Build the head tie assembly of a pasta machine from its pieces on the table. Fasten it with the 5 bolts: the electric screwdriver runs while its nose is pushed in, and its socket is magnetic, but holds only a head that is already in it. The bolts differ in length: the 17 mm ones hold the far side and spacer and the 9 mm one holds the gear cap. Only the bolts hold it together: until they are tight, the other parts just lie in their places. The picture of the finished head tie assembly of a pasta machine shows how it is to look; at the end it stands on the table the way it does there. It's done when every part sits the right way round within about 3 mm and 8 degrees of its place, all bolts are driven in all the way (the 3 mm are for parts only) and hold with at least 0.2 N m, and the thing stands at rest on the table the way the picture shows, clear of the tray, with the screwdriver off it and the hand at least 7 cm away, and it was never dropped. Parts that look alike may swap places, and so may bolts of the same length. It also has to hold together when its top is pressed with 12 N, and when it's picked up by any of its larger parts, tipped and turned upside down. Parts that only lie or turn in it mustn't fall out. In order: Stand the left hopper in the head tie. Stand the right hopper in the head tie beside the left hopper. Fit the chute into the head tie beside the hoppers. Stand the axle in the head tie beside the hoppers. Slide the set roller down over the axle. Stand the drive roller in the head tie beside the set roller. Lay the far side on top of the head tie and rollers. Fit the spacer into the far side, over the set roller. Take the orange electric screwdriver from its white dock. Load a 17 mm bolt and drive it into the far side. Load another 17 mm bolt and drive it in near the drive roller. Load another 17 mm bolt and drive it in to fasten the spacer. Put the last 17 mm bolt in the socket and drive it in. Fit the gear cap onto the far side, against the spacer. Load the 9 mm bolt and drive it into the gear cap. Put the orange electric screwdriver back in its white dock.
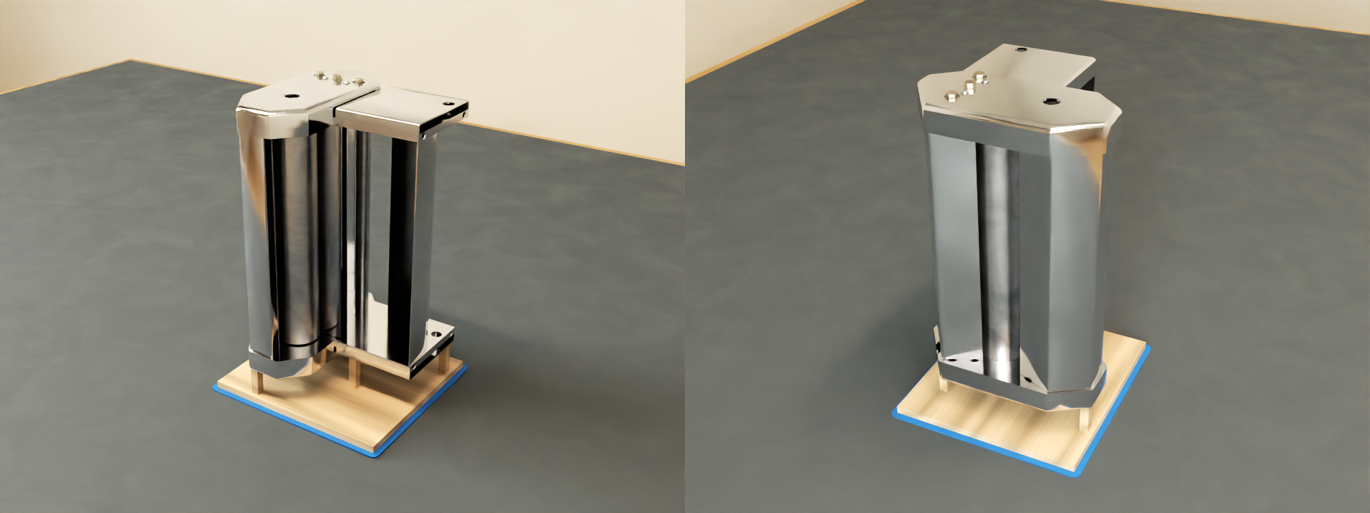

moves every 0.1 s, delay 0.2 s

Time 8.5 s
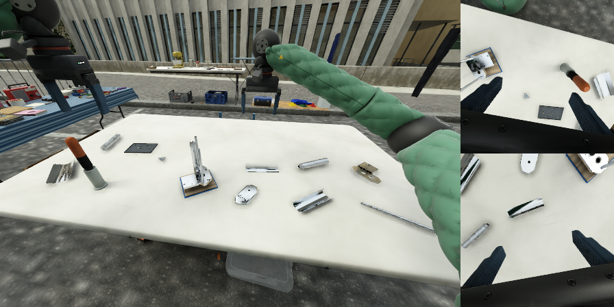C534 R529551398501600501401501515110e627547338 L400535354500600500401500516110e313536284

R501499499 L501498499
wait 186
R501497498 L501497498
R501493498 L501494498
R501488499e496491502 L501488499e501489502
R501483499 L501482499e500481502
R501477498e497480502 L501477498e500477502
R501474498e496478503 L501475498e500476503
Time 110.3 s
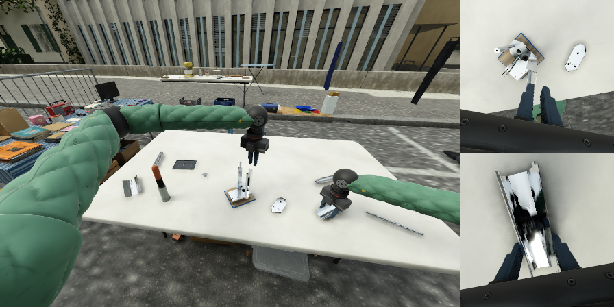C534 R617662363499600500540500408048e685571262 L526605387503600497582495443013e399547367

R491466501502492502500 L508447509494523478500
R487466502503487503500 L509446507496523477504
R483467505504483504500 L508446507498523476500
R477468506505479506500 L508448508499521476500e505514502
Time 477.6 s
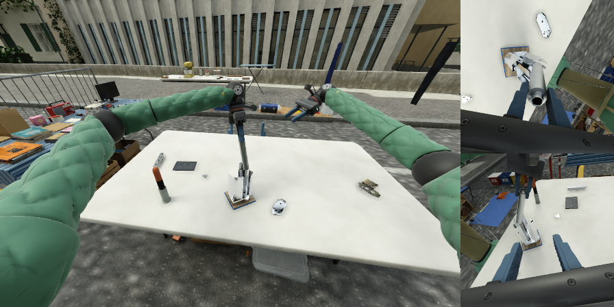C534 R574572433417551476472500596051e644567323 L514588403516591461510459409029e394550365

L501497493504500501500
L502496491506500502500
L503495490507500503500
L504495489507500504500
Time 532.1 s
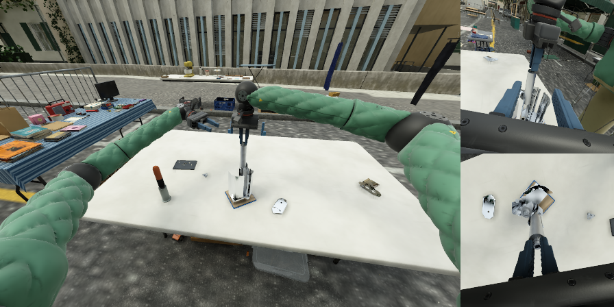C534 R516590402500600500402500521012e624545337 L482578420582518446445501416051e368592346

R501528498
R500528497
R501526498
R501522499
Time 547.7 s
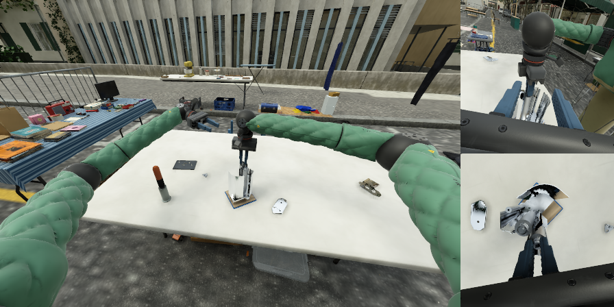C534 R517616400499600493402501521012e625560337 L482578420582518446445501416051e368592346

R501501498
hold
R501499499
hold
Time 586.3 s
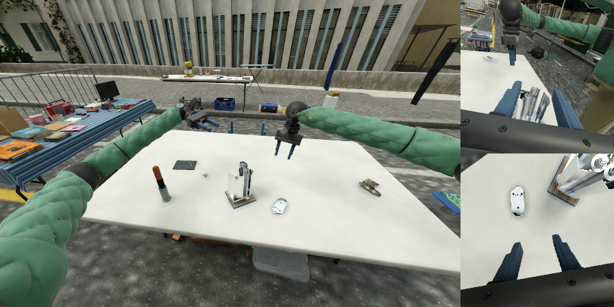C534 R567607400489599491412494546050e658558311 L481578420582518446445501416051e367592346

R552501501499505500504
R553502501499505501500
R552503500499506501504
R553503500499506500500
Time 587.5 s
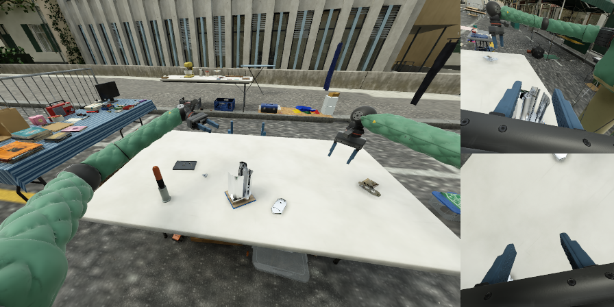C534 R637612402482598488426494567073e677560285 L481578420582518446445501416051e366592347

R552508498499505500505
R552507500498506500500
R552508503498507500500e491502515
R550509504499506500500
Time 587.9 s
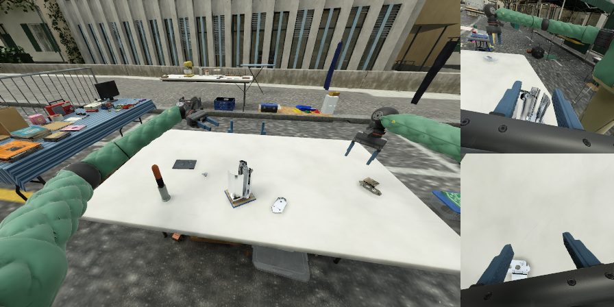C534 R661614401480597488432495573082e679560281 L481576420582518446445501416051e366591347

R547511501499506500500
R546515499498507500500
R545515500497508500505
R543517501497508500500
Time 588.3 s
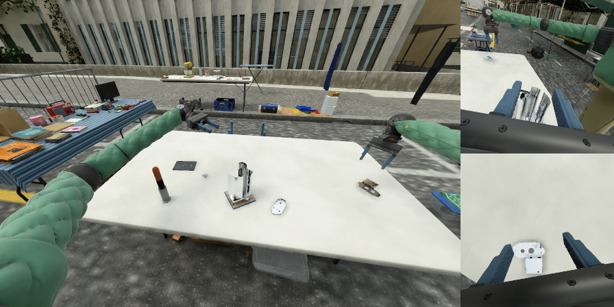C534 R684622402478597487440497580082e677563283 L481579420582518446445501416051e366592346

R539519501498508500500
R530516500498507500497
R516510500499504500500
R506504500500502499500
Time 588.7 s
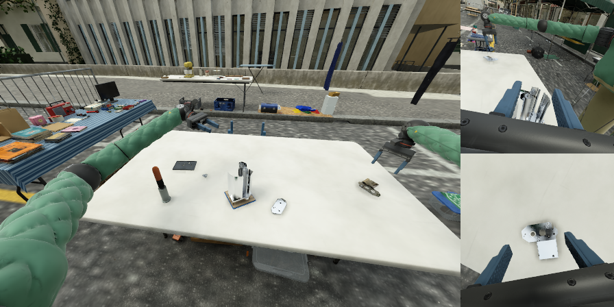C534 R704630403474596486450499587087e672567291 L481579420582518446445501416051e366592346

R501500498
hold
hold
hold
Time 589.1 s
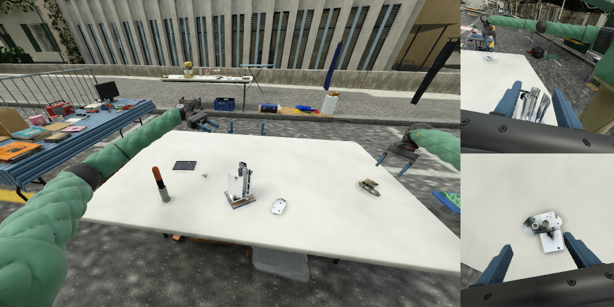C534 R709634402474595486454500589084e669568295 L481579420582518446445501416051e366592346

hold
hold
hold
hold
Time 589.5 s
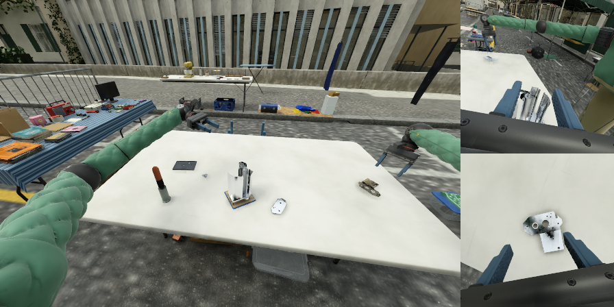C534 R709634403474596486453500589084e669568295 L481579420582518446445501416051e366592346

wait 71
R498501500500500499500
R498512504503500496500
R498524508506500492500
R498533509507501489500
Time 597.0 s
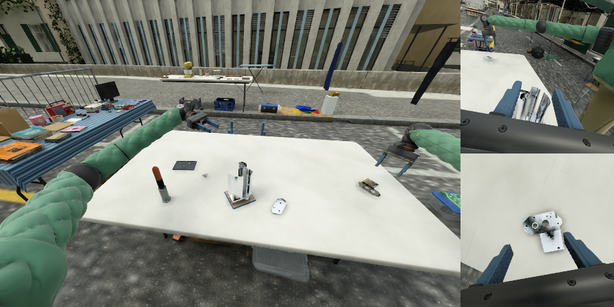C534 R709634403475596486454501589084e669568295 L481579420582518446445501416051e366592346

R498536510508501489500
R499535509508501490500
R499530507506500492500
R497526505504500494500
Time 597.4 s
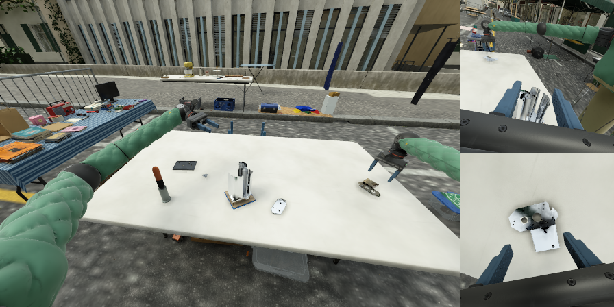C534 R708649407488599496454499589084e671573292 L481579420582518446445501416051e366592346

R497520503503500497500
R497516500
R498512498
R499508498
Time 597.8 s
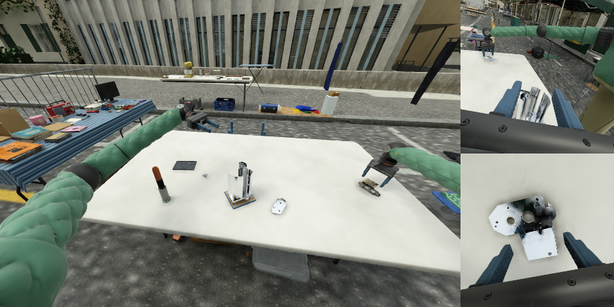C534 R708661410497600502454497589084e671578291 L481579420582518446445501416051e366592346

R499506499
R499503499
R498501499
hold
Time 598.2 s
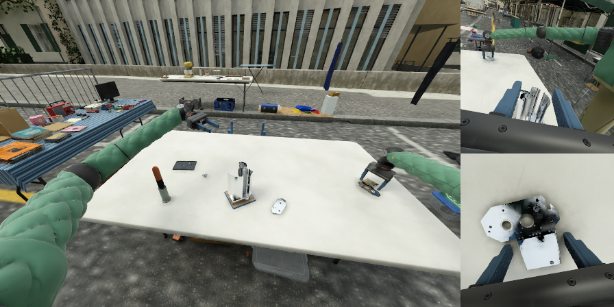C534 R708667410497600502454497589084e669580292 L481579420582518446445501416051e366592346

hold
hold
R499498499
hold
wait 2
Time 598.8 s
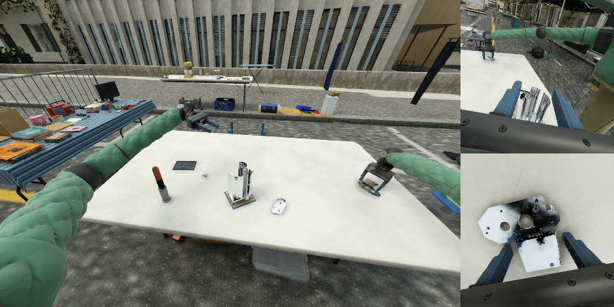C534 R708668410497600502454497589084e669581292 L481579420582518446445501416051e366592346

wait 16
R499497499500500499460
R499497499500500499460
R499497498500500500460
R499498498500500500460
R499498498500500500490
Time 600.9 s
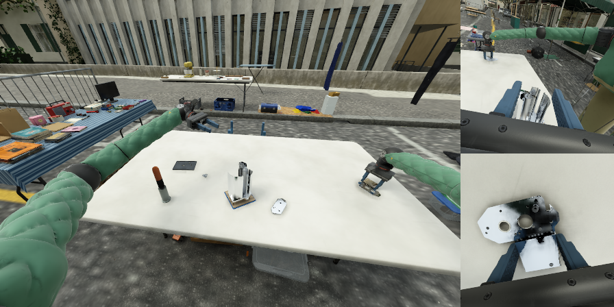C534 R708668411498600502454497589062e669581292 L481579420582518446445501416051e366592346

R499498498500500500490
R499498498500500500490
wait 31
R498496499
R499485499
R498472498500501500500
R495463497500502500500
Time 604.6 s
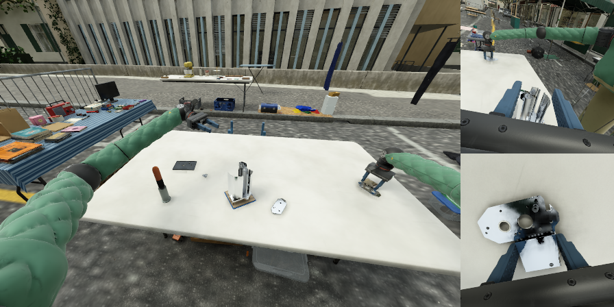C534 R708667410498600502454497589062e669581292 L481579420582518446445501416051e366592346

R490462496500504500500e501486503
R483468494500508501500
R476474492499513501500
R467479490499517501500
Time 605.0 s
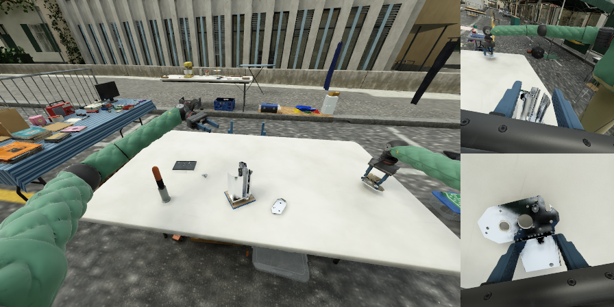C534 R706655409498600503457497590062e673574287 L481579420582518446445501416051e366592346

R459482488499520501500
R456484485499523500500
R453485484498525500500
R450487484498525501500
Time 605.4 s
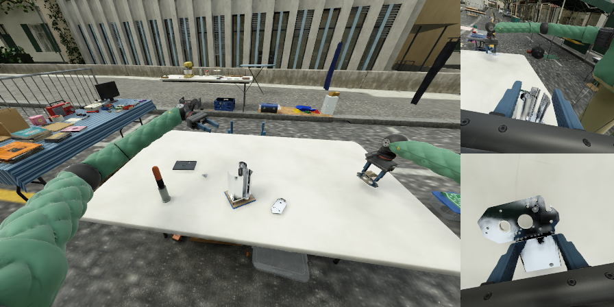C534 R692646405498600502481497598062e678570279 L481579420582518446445501416051e366592346

R448488484499525501500e501497499
R449487482499526501500
R450485481499526501500
R450486481499526501500
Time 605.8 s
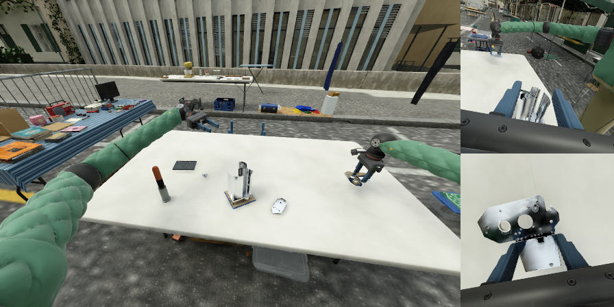C534 R671641399499600501519499598062e682567272 L481578420582518446445501416051e366592346

R448486482499526501500
R447487483499526501500
R447487483499525501500e496499511
R447486483499525501500 Le508502505
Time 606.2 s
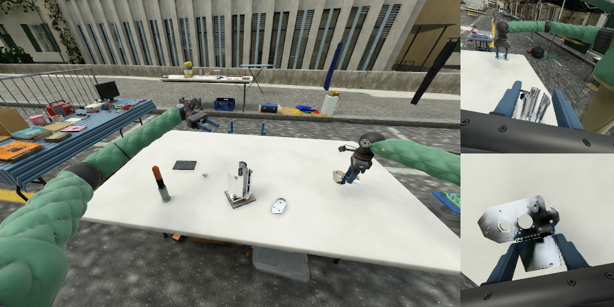C534 R649636392499600501556500583062e684565269 L481578420582518446445501416051e366592347

R448483484499526501500
R449483484499526501500
R448487482499526500500
R450487482499525500500
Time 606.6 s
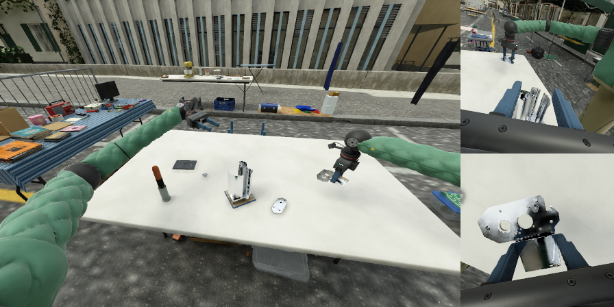C534 R627630385499600500583501556062e683562271 L481578420582518446445501416051e366591347

R449487482500526501500
R449486482500526501500
R450485482499526500500
R451485483499526500500
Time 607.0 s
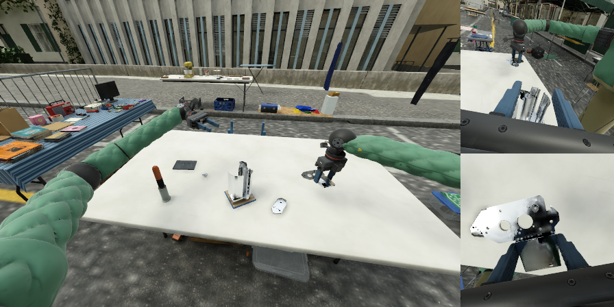C534 R604625378499600500598501519062e681563276 L481578420582518446445501416051e367592347

R451485484500525500500
R448484483500525501500e482499530
R449485483500525500500
R450486483500526500500
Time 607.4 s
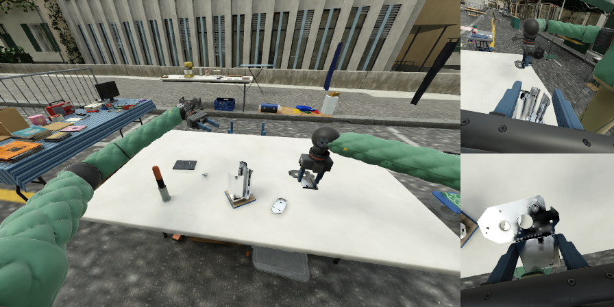C534 R582620371499600499598501479062e676563285 L481578420582518446445501416051e367592347

R451488483499526500500e477501533
R451486483499526500500 Le508505505
R451485484500526500500e473498535
R453485485500525500500
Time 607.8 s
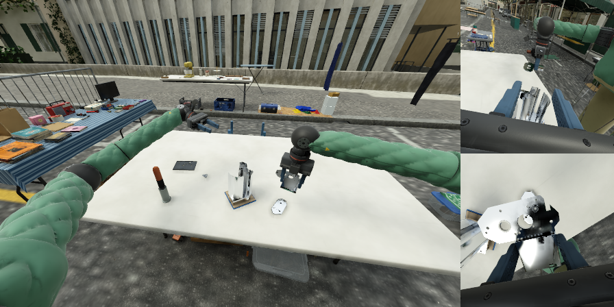C534 R560616364499600499582500443062e668563298 L481580420582518446445501416051e367592346

R456483485500523500500
R465487486501518500500
R476491489501513500500
R484493493500510501500
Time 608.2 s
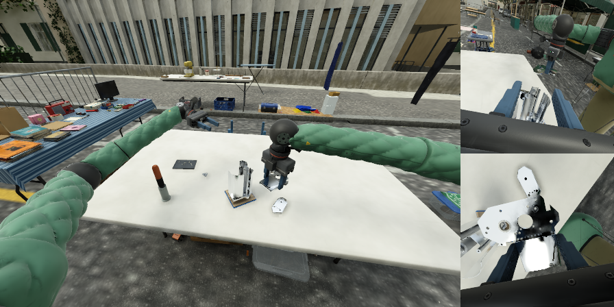C534 R539608357499600499555500416062e657559312 L481577420582518446445501416051e367591347

R488494495500507500500
R493496497
hold
hold
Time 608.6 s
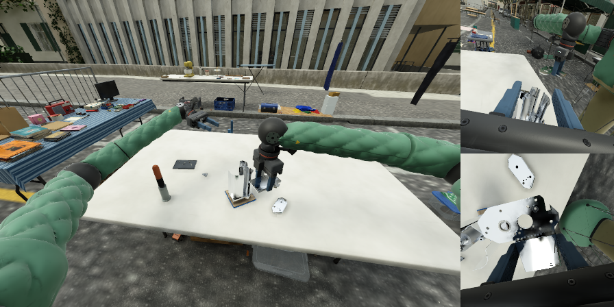C534 R530605355499600500540500408062e651558318 L482577420582518446445501416051e367591347

hold
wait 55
R499498502
R492499512
R485500523
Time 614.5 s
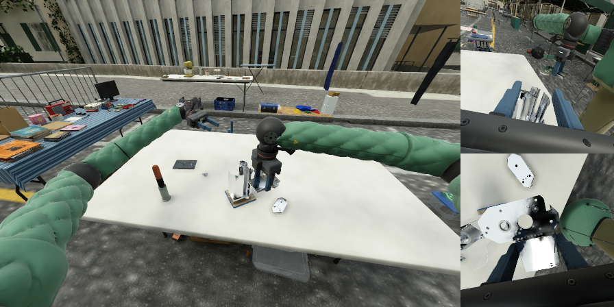C534 R530605354499600500540500408062e650558319 L482577420582518446445501416051e367591347

R479500534
R475499541501501500500
R474499543
R476500540502500499500
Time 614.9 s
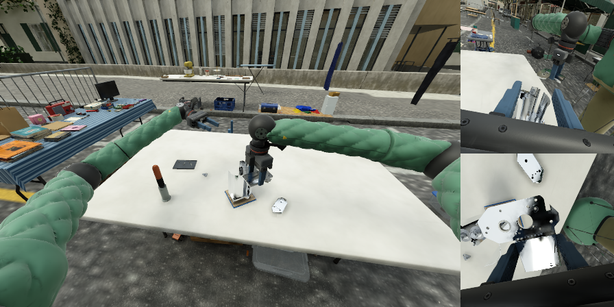C534 R523606365499600499540500408062e643559325 L481577420582518446445501416051e367591347

R480501533
R485502525
R492506514503500499500
R497509506504500498500
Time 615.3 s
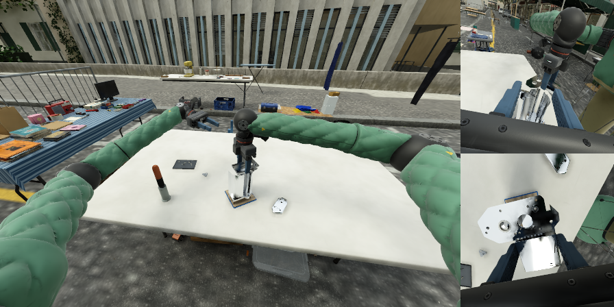C534 R513607382500600500540500408062e630559334 L482577420582518446445501416051e368591346

R499508502
R500507499502500499500
R501504498e496502502
R501502498
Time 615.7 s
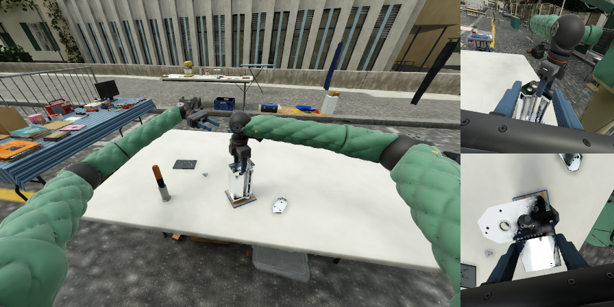C534 R511612387502600503540502408062e626560336 L482577420582518446445501416051e367591346

hold
hold
hold
hold
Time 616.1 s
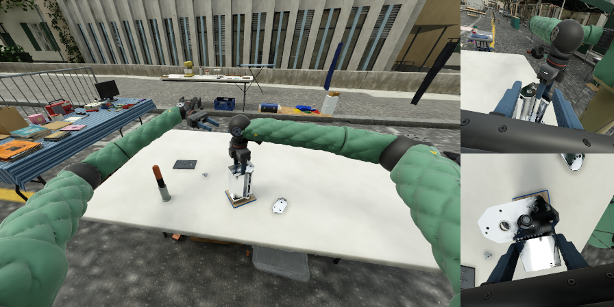C534 R511614387502600504540503408062e626561336 L482577420582518446445501416051e367591346

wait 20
R501498499501500499500
R501499499
R501500499
hold
R501499498
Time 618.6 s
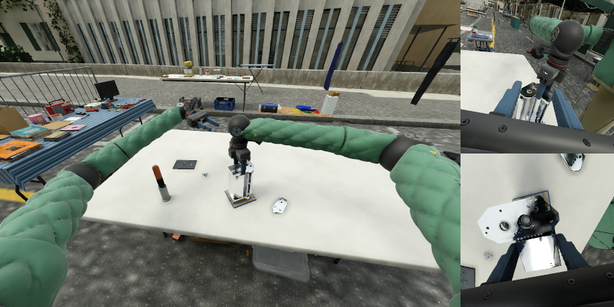C534 R511615387503600505540503408062e626560337 L482577420582518446445501416051e367591346

R501499498
R501500499
R501500499
R501500499
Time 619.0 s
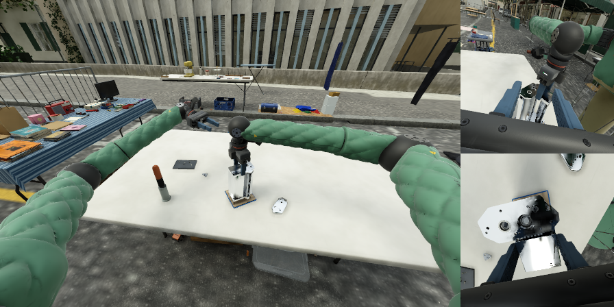C534 R511615387503600505540503408062e626561336 L482577420582518446445501416051e367591346

hold
hold
hold
hold
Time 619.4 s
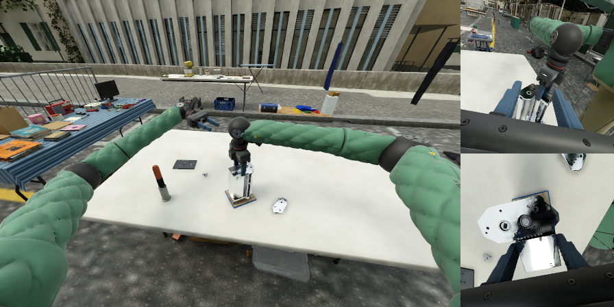C534 R511616387503600505540503408062e626561336 L482577420582518446445501416051e367591346

R500498499
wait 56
R501497498500498500500
R501498497500497500500
R501499497
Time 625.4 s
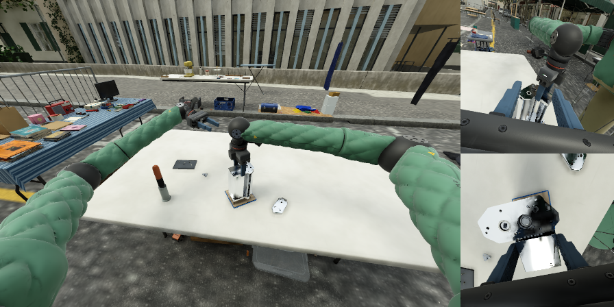C534 R511617387503600505540503408062e626562336 L482577420582518446445501416051e367591346

R501500498
hold
R500500499
R500500499501501500500
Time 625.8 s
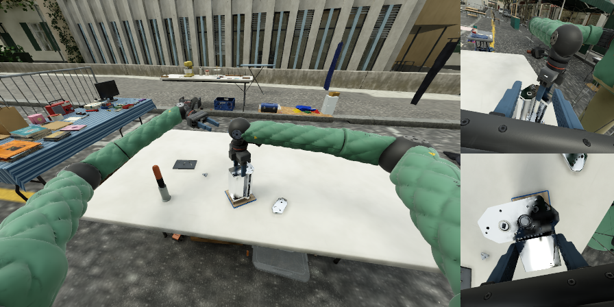C534 R511617386503600505542503409062e626562336 L482577420582518446445501416051e367591346

R500500500501502500500
hold
R500500499501502500500
hold
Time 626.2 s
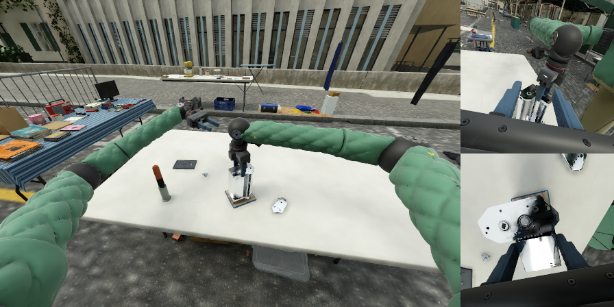C534 R510617387503600505541503409062e626562337 L482577420582518446445501416051e367591347

R501498499500502500500
R501498499500502500500
hold
hold
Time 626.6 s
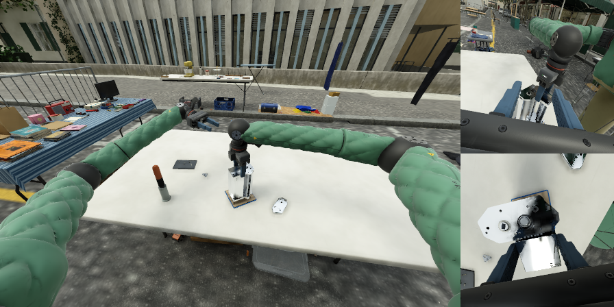C534 R511618387503600505538503408062e626562337 L482577420582518446445501416051e368591346

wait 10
R502498499500498499500
R502498498
R502499498
R501499498
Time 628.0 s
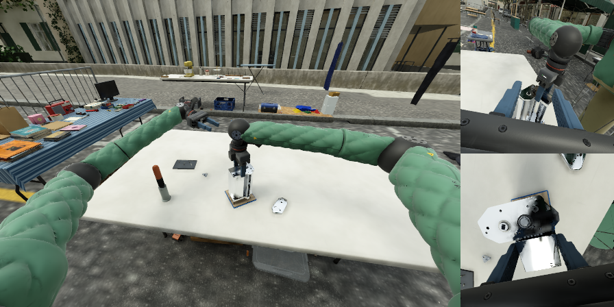C534 R511618387504600505539503408062e626562337 L482577420582518446445501416051e367591346

hold
R500498498
hold
R500499499
R500499500
R501498500
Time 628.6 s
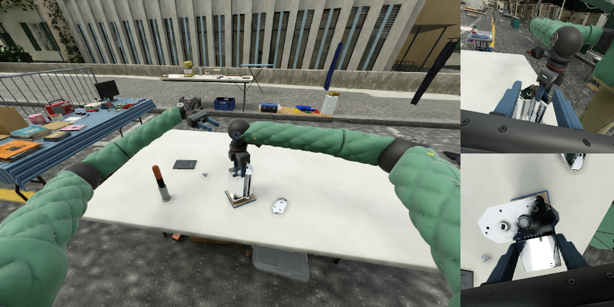C534 R511618386504600505539503408062e626562336 L482577420582518446445501416051e367591346

R502498499
hold
R502498498
R501498498
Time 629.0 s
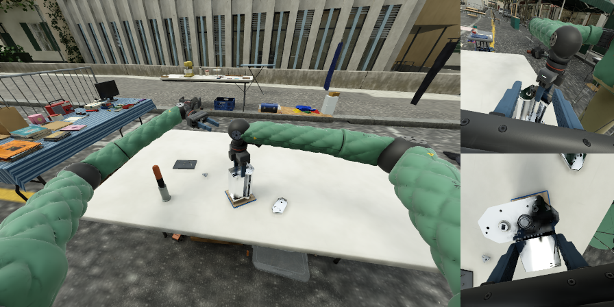C534 R511618387503600505539503408062e626562337 L482577420582518446445501416051e368591346

hold
R500499498
R500499499
R500498499
hold
R501498499
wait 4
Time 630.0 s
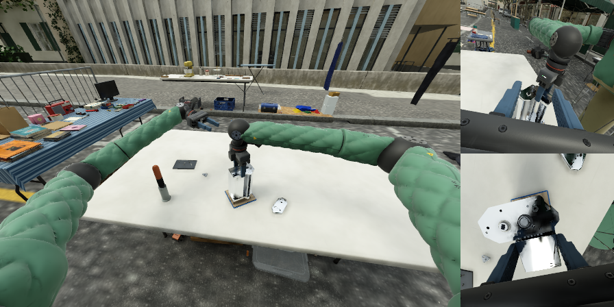C534 R511618387504600505539503408062e626562337 L482577420582518446445501416051e368591346

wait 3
Re494542499
hold
hold
R501499499
hold
